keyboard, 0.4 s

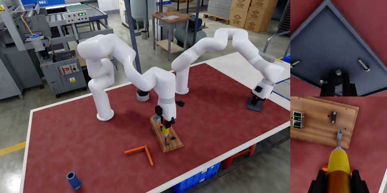R 71 651 639, 0 100 0, 49 0 -87, 34. L 752 826 985, -30 95 -10, 32 0 -95, 10. Camera 858, -3 60 80, 100 6 0

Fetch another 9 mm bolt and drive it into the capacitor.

R> x13 L> x10
